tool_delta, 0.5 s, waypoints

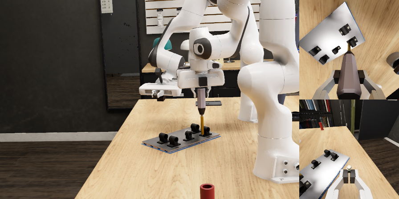R 7 426 2001, -35 20 -92, -93 0 36, 3. L 201 400 1855, 1 100 1, 99 -1 12, 33. Camera 600, -1 22 98, 100 5 0

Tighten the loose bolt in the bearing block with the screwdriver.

R500500500500500500497 L499501504500500500490
